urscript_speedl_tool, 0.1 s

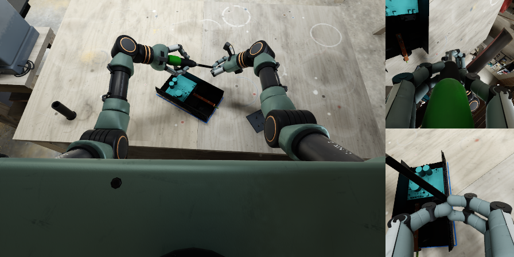R 93 683 546, -62 72 31, 58 15 80, 0, tips 0 -5 128, 12 5 130, -12 3 130. L -31 594 506, 79 55 27, 23 -68 70, 20, tips 0 20 145, 12 -16 146, -12 -17 146. Base. Camera 830, 0 93 36, 100 0 0

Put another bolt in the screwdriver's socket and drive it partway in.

speedl(in_tool([0.000, 0.000, 0.000, 0.00, 0.00, 0.00]), a=5) # right
rq_move(255) # right
set_thumb([0.000, 0.000, 0.000]) # right
set_index([0.000, 0.000, 0.000]) # right
set_middle([0.000, -0.018, -0.003]) # right
speedl(in_tool([0.000, 0.000, 0.000, 0.00, 0.00, 0.00]), a=5) # left
rq_move(245) # left
set_thumb([0.000, 0.000, 0.000]) # left
set_index([0.000, 0.000, 0.000]) # left
set_middle([0.000, 0.000, 0.000]) # left
set_base([0.000, 0.000, 0.00])
